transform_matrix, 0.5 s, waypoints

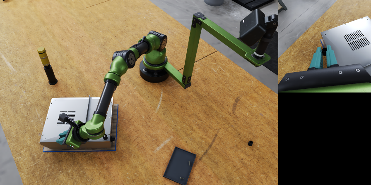R 605 199 122, 48 -58 -66, -73 -68 7, 16. Camera 634 804 997, -36 -55 -75, -83 56 -1
matrix: 0.494 -0.726 0.479 0.605 -0.443 -0.684 -0.580 0.199 0.749 0.074 -0.659 0.122; gripper: 0.016

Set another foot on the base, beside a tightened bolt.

matrix: 0.256 -0.779 0.573 0.653 -0.261 -0.626 -0.735 0.132 0.931 0.038 -0.363 0.103; gripper: 0.000
